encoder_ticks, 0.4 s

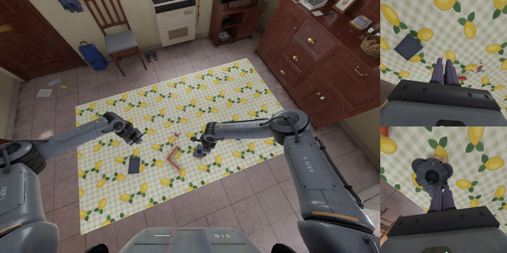R joints 74 15 -126 88 -49 -14 -100, 387 -100 138, 0 -1 -100, 99 -13 0, 6. L joints 65 51 -103 89 -57 -14 -10, 429 331 173, -1 0 -100, 71 -70 0, 9. Torso joints 716. Base. Head 0 69. Camera 216 0 983, 36 0 -93, 0 -100 0
2892,2224,611,3052,1487,1887,913,6,2789,2629,881,3057,1396,1883,1937,9,716,0,0,2048,2048,2830

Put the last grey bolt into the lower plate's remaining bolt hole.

2890,2224,610,3048,1490,1888,909,0,2789,2629,881,3057,1396,1883,1937,10,716,0,0,2048,2046,2830
